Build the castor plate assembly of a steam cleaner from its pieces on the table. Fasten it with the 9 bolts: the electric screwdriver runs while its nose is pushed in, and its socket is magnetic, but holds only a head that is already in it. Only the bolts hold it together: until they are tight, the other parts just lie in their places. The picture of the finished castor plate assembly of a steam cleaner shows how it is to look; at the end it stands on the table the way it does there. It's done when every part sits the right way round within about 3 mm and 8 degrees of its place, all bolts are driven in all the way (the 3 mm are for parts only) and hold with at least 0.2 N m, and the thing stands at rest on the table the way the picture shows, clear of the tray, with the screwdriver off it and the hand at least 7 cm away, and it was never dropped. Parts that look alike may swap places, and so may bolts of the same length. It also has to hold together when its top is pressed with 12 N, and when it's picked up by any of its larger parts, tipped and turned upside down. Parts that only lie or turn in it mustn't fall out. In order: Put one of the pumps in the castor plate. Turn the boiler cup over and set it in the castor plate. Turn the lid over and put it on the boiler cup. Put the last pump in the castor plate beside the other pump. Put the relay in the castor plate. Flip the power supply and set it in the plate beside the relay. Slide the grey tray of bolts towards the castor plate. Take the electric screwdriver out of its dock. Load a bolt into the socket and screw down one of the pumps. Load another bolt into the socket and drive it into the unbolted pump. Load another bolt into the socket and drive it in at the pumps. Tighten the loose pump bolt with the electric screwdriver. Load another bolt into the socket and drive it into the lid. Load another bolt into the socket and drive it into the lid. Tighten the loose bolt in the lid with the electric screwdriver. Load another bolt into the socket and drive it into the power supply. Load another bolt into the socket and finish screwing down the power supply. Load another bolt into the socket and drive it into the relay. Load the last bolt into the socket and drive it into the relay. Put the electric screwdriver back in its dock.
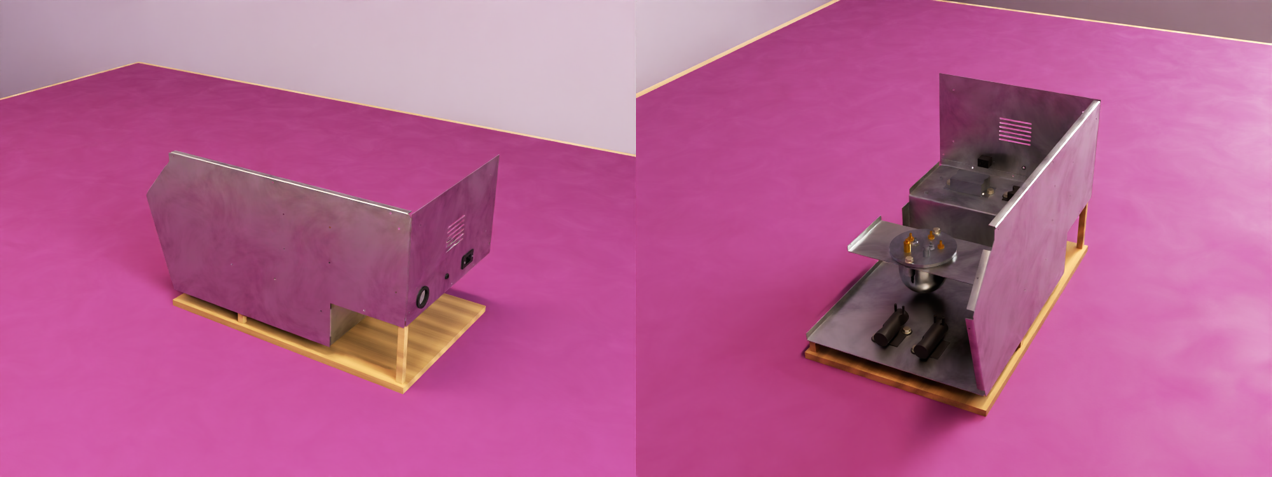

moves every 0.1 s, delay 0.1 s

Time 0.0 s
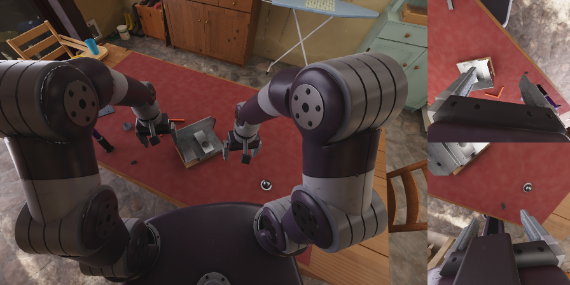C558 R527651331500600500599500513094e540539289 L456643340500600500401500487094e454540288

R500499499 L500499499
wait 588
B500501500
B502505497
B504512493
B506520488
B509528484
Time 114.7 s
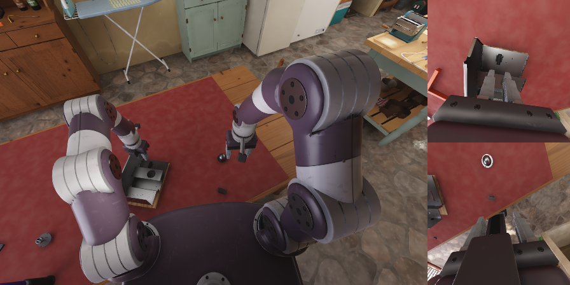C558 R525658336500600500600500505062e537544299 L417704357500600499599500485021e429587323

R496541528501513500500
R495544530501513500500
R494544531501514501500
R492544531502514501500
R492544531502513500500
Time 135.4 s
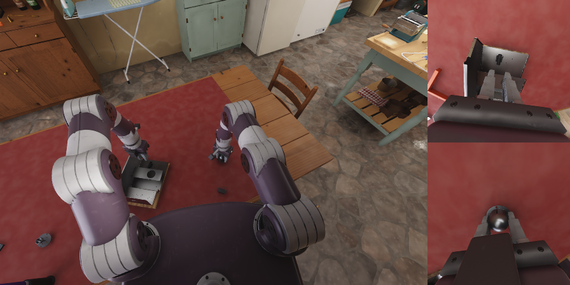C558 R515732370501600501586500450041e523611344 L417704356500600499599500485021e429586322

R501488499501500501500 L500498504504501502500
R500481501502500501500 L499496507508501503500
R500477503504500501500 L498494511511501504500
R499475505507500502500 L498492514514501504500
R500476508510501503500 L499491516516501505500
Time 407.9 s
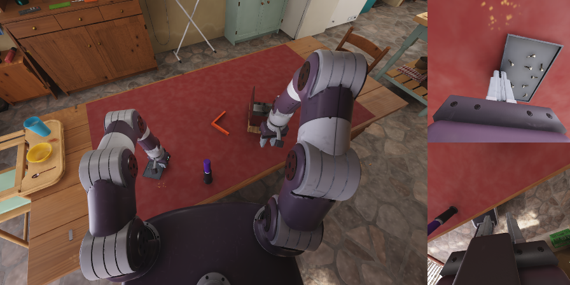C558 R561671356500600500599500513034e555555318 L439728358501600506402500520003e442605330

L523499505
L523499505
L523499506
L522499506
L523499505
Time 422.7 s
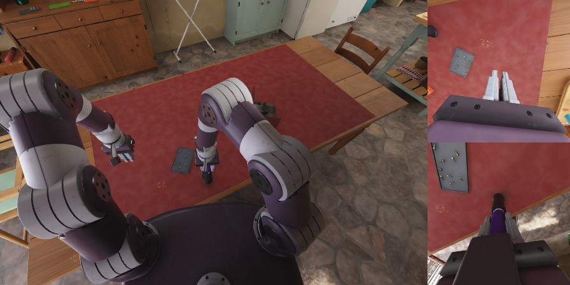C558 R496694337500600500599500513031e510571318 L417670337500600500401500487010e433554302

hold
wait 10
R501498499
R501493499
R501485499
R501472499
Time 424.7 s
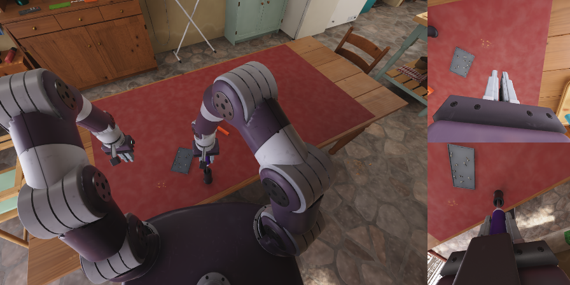C558 R496669337500600500599500513031e518553307 L417670337500600500401500487010e433555302

R501464499
R501475498
R501487499
R501494499
hold
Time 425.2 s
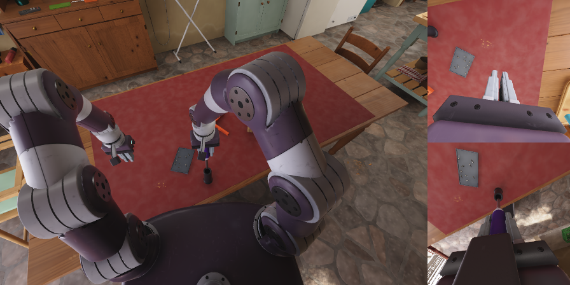C558 R496658337501600500599499513031e522547302 L417670337500600500401500487010e433555302

hold
hold
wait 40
R501496499
R501483499
R501470499
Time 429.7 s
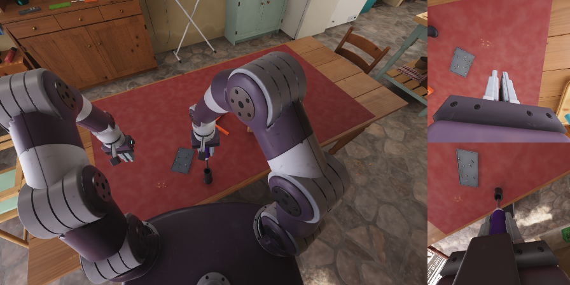C558 R496657337501600500599499513031e523546300 L417670337500600500401500487010e433555302

R501464499
R501467499
R501480499
R500492500
hold
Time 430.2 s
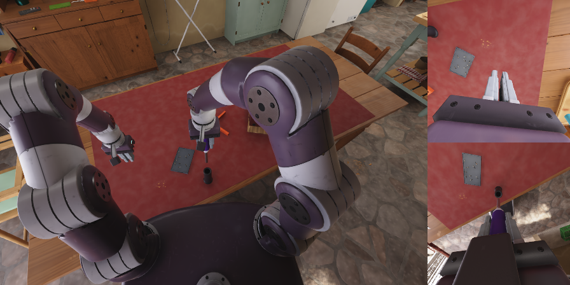C558 R496644337500600500599500513031e527541295 L417670337500600500401500487010e432555302

hold
hold
B500499500
B502495502
B505488505
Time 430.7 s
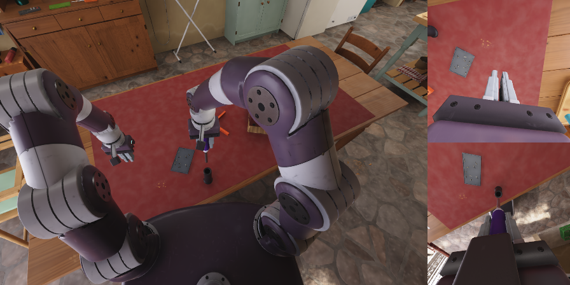C558 R496644337501600500599499513031e527542295 L417670337500600500401500487010e433555302

B509481508
B512474510
B515467512
B518461515
B521455517
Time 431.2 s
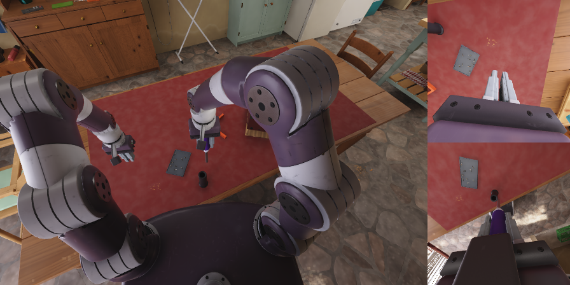C558 R496644338501600500599499513031e529541297 L418670338500600500401500487010e435555303

B524450519
B526445521
B528441523
B529438524
B530436525
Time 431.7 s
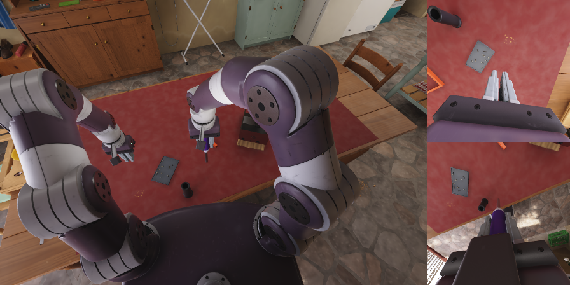C558 R496644338501600500599499513031e529542297 L417670337500600500401500487010e435555304

B531433526
B532433526
B532432526
B532432526
B531433526
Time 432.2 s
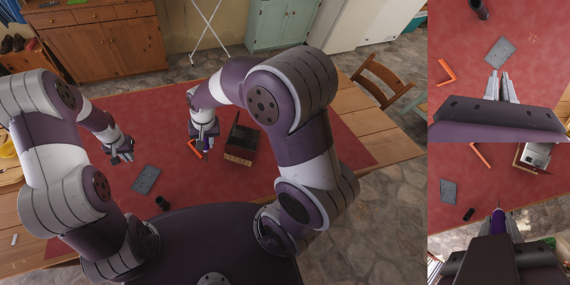C558 R496644338501600500599499513031e530542297 L417670337500600500401500487010e435555304

B531436525
B529439524
B527443522
B525446521
B523450519
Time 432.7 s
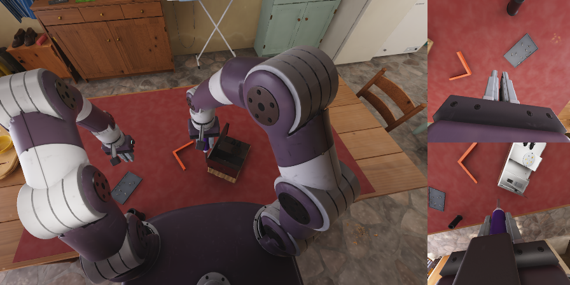C558 R496644337500600500599500513031e528541296 L417670337500600500401500487010e434554303

B520456517
B518462515
B515469512
B511475510
B508482507
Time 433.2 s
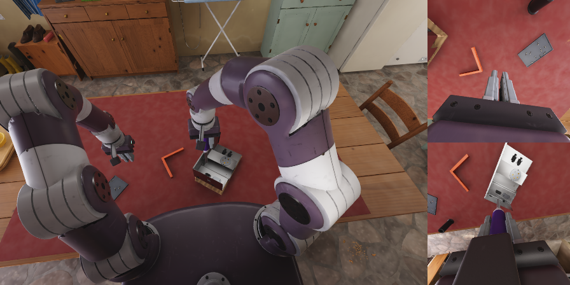C558 R495644337500600500599500513031e527541295 L417670337500600500401500487010e433554302

R499498497 B505489504
hold
hold
hold
hold
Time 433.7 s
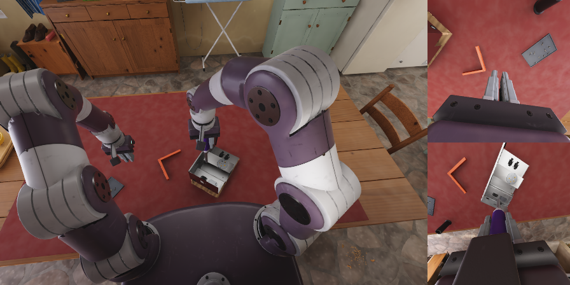C558 R496644337500600500599500513031e527541295 L417670337500600500401500487010e432554302

hold
hold
hold
hold
hold
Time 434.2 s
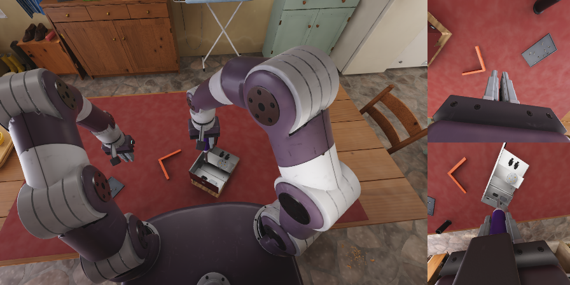C558 R496644337500600500599500513031e527541295 L417670337500600500401500487010e432555302

hold
hold
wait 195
L500500498500498500500
L498502498500495500500
L495505496500489500500
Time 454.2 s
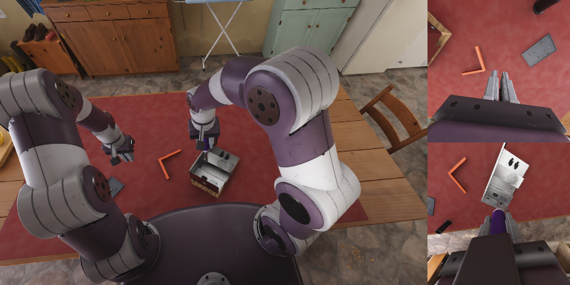C558 R496644337501600500599499513031e527541295 L417670337500600500401500485010e432555302

L492509495500481500500
L489512494500474501500
L486515493499468501500
L485517492499465500500
L484519491499463500500
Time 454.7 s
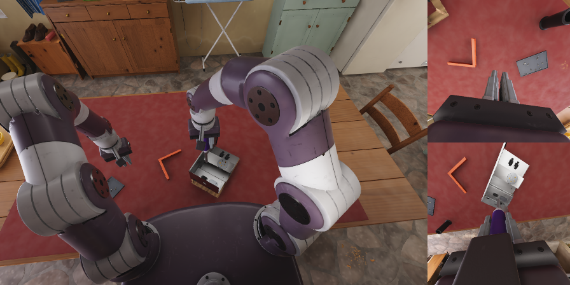C558 R496644337500600500599500513031e527541295 L411677335500600499416499445010e427560305

L484519491500462501500
L484519492499462502500
L483518493499463502500
L483518493499463501500
L483518492500463501500
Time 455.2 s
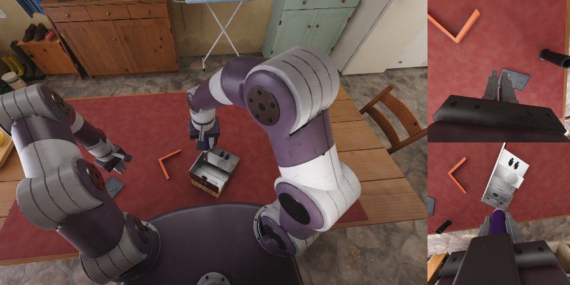C558 R496644337500600500599499513031e527541295 L402687331500600497469497405010e418568307

L484518492500462502500
L485518492499463502500
L485518490499463502500
L484518490499463502500
L483518491500462502500
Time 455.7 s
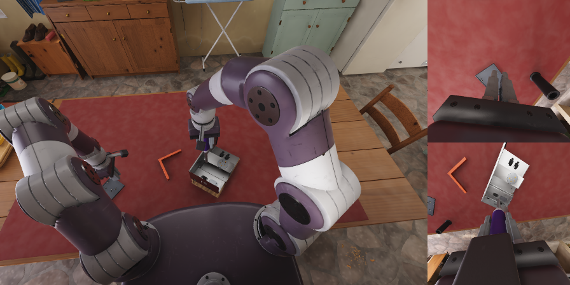C558 R496644337501600500599499513031e527541295 L394698327501600495536495407010e410578307

L482518492499462502500
L483517492499463503500
L483517492499463503500
L484517492499463503500
L485518491499463503500
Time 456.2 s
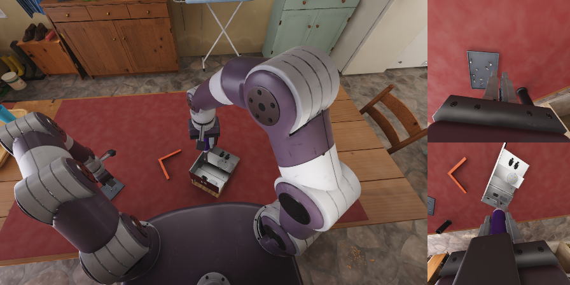C558 R496644337501600500599499513031e527541295 L384708323501600494587496451010e403588306

L486519491499464503500
L488517492500468503500
L490514493500473502500
L493511495500481502500
L496508497500488502500
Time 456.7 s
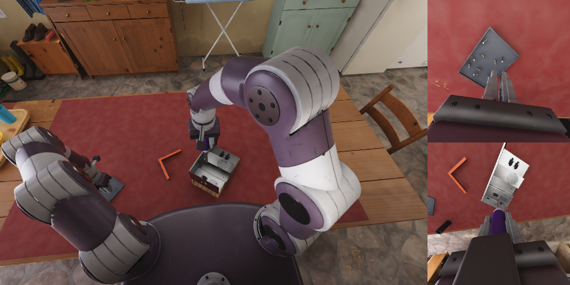C558 R496644337501600500599499513031e527541295 L378717319502600493600498506010e398597304

L499504499500494501500
hold
hold
L501499499
hold
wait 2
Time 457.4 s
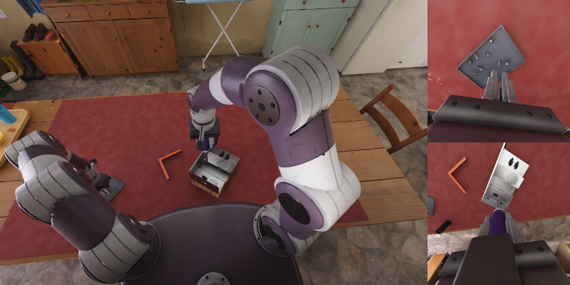C558 R496644337501600500599499513031e527541295 L377719319501600493599500514010e398598304

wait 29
L501499499500500500503
L500501499500500500503
L500505500500501500496
L500511500
L499516501500502500500
L498516501
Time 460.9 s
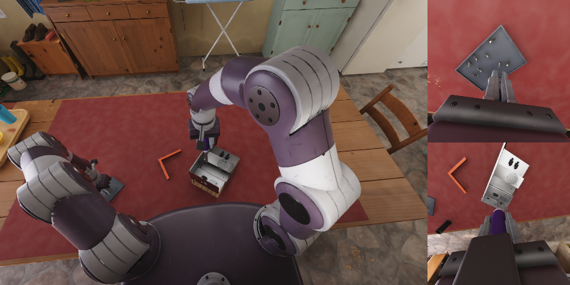C558 R496644337501600500599499513031e527541295 L376723319502600493599499512007e397603304

L499513500
L500508500
L501504500
hold
L502501499
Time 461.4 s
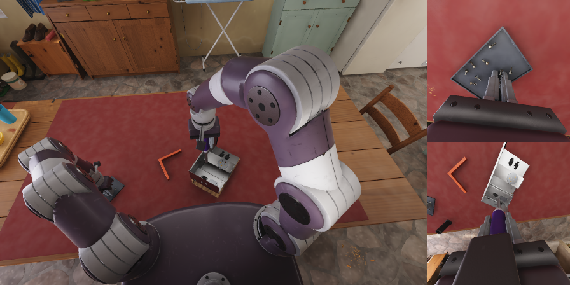C558 R496644337501600500599499513031e527541295 L375728320501600493599499511008e397607305

L502501499500500500492
hold
hold
hold
hold
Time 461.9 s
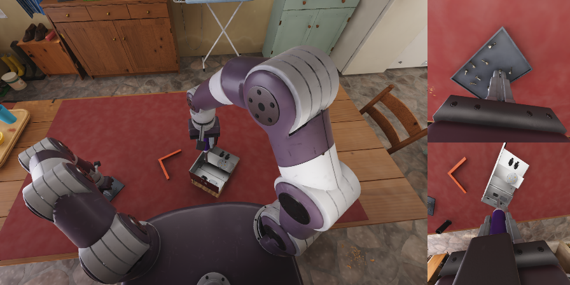C558 R496644337501600500599499513031e527541295 L375728320501600493599500512001e397607305

hold
hold
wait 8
R500499499 L502500499
R498500499500501502500 L502496499500501500500
R495501499499502503500 L503491500501503499500
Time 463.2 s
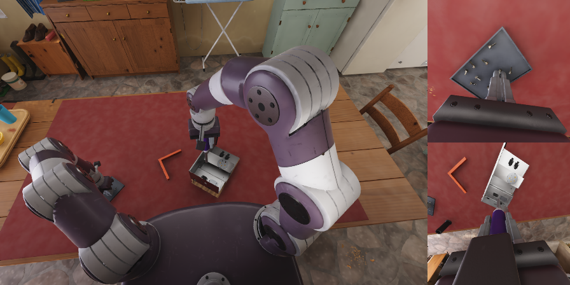C558 R496644337500600500599500513031e527542295 L376728320501600493599500511002e397607305

R492502499498503504500 L506484502502508497500
R490503499498504506500 L510480503504514494500
R486505499498506508500 L515479503506521490500
R483507499497507509500 L518479504508527487500
R480509499496508511500 L522479504509531485500
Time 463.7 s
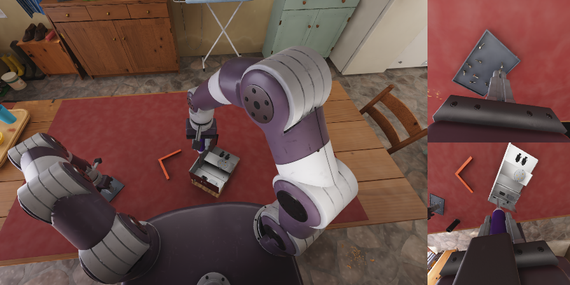C558 R490647337490599497599510505031e525543298 L380720321510599498599490487002e397598303

R477509500496509513500 L525481504510533485500
R477509501496510514500 L529483505511533485500
R477509500495510514500 L534485506512531485500
R476509500495510515500 L540486507513529487500
R476509500496510514500 L545488509514526488500
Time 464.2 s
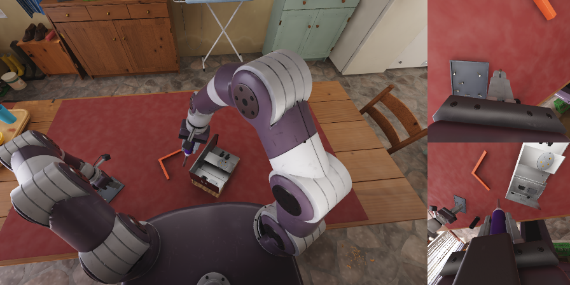C558 R477652338468594492594531487031e523548303 L395711324535594503571476433002e398595302

R477510499496509513500 L551490511514524489500
R479510499496508512500 L555492513515522490500
R481512499497508511500 L554492513515521490500
R484514499498507510500 L551491512515520490500
R488514499498505507500 L545493509513518491500
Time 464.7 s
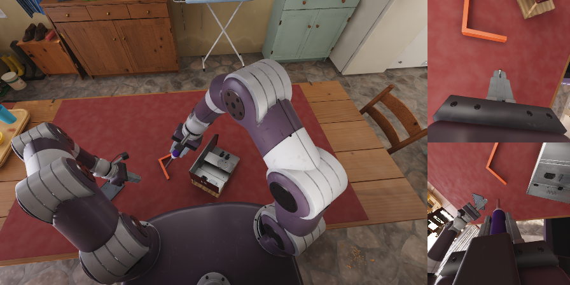C558 R465659338448585492583548471031e519556308 L420707330553585508533488407002e407594307

R492513499498503505500 L537495507511515493500
R496512499499502503500 L527496505508510495500
R498510499500502502500 L517496504505506496500
R500508499
R501505499500500501500 L503498500
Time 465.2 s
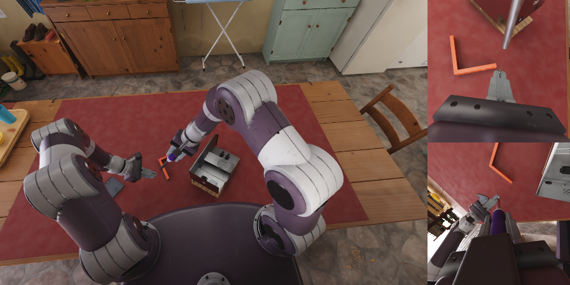C558 R462666338442582493578552466031e517562310 L435705334562578508513499401002e412595310

R502503498
hold
hold
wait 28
R500500499
R498503499
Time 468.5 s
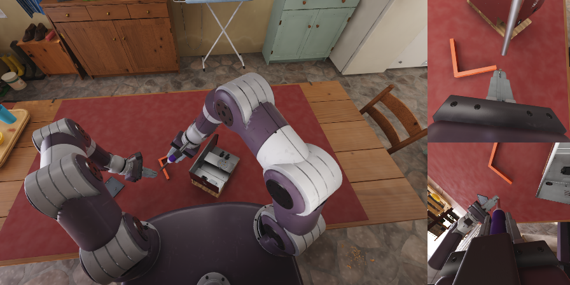C558 R462668338442581493578552466031e517563311 L435705334563578508513499401002e412595310

R496506499
R494507498
R493508497
R493508497
R495507498
